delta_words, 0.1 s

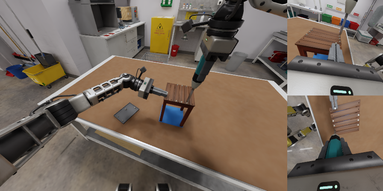R 198 179 291, 1 100 1, 27 -1 96, 34. L 104 321 343, 94 17 -29, -30 0 -95, 2. Base. Head 0 44. Camera 532, 0 70 72, 100 0 0

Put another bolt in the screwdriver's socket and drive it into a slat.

R left 13 up 18 away 7 close 33 L down 3 tipaway 0 close 1 B500500500
